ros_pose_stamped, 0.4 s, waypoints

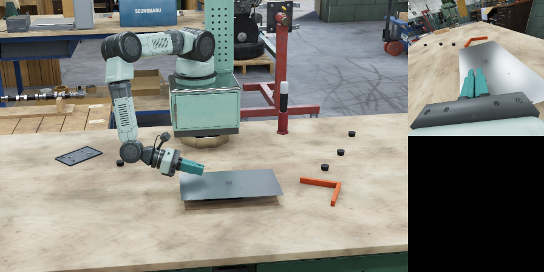R 423 -59 73, 17 95 -27, 98 -18 0, 6. Camera 2013 -197 838, -92 9 -38, 10 99 -2
pose: {position: {x: 0.4228, y: -0.0590, z: 0.0729}, orientation: {x: -0.613, y: -0.510, z: -0.462, w: 0.388}}
gripper: {position: 0.0060}

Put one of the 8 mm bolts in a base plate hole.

pose: {position: {x: 0.4426, y: -0.0561, z: 0.0681}, orientation: {x: -0.612, y: -0.512, z: -0.463, w: 0.386}}
gripper: {position: 0.0037}
